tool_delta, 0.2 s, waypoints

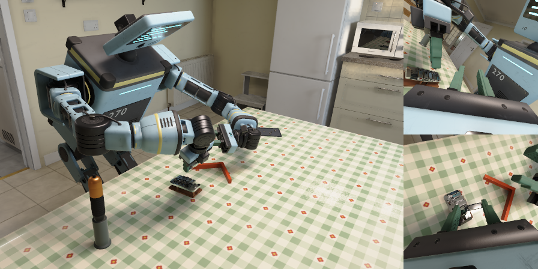R -18 568 1000, -14 85 51, 70 -28 66, 49. L 19 515 1102, -92 -15 -36, -25 -46 85, 30. Base. Camera 1429, 1 41 91, 100 -3 0

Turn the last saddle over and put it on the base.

R488494500518501496494 L500500500500500500500 B500500500
